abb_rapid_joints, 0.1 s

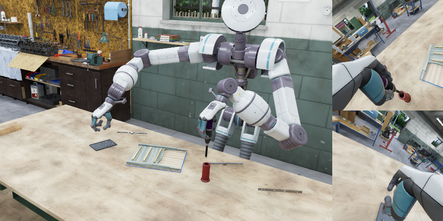R joints 73 74 -76 95 47 -49 58, 704 -555 904, 0 0 -100, 94 -34 0, 7, tips 24 39 133, 27 78 135, 9 54 93. L joints 49 28 -34 127 27 -104 35, 597 85 1019, -4 4 -100, -98 21 5, 24, tips 22 -31 152, 35 -74 154, 11 -76 155. Torso joints 526. Base. Camera 1835 673 1608, -78 -53 -33, -57 82 3
T_ROB_R: MoveAbsJ [73.5,73.8,-75.8,95.4,47.4,-49.2,57.8], vmax, fine, tool0;
T_ROB_R: g_MoveTo 6.9;
T_ROB_R: Set_thumb [24.2,38.6,133.4];
T_ROB_R: Set_index [26.6,77.7,135.5];
T_ROB_R: Set_middle [8.6,54.2,92.8];
T_ROB_L: MoveAbsJ [48.5,27.8,-34.4,126.8,26.5,-103.7,35.5], vmax, fine, tool0;
T_ROB_L: g_MoveTo 23.7;
T_ROB_L: Set_thumb [21.5,-31.2,152.5];
T_ROB_L: Set_index [35.4,-74.3,154.4];
T_ROB_L: Set_middle [10.8,-76.1,155.2];
Set_torso [525.9];
Set_base [0.0,0.0,0.0];

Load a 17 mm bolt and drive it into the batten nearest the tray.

T_ROB_R: MoveAbsJ [73.4,73.9,-75.8,95.4,47.4,-49.1,57.8], vmax, fine, tool0;
T_ROB_R: g_MoveTo 6.6;
T_ROB_R: Set_thumb [24.2,38.7,133.4];
T_ROB_R: Set_index [26.6,77.8,135.5];
T_ROB_R: Set_middle [8.5,54.4,93.2];
T_ROB_L: MoveAbsJ [48.6,27.7,-34.4,126.9,26.5,-103.9,35.5], vmax, fine, tool0;
T_ROB_L: g_MoveTo 8.4;
T_ROB_L: Set_thumb [24.7,-64.6,141.2];
T_ROB_L: Set_index [30.8,-55.6,147.0];
T_ROB_L: Set_middle [7.8,-54.8,144.2];
Set_base [-2.3,-13.2,0.0];
